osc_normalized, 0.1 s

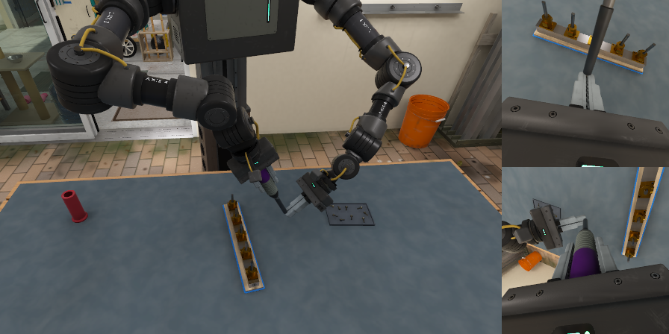R 480 -65 241, -1 43 -90, 5 -90 -43, 32. L 480 14 97, 0 -79 -62, -100 0 0, 2. Camera 1005 -327 777, -71 29 -64, 37 93 1

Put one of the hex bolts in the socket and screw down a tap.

[0.000, 0.000, 0.000, 0.000, 0.000, 0.000, 0.99, 0.000, 0.000, 0.000, 0.000, 0.000, 0.000, 0.72]
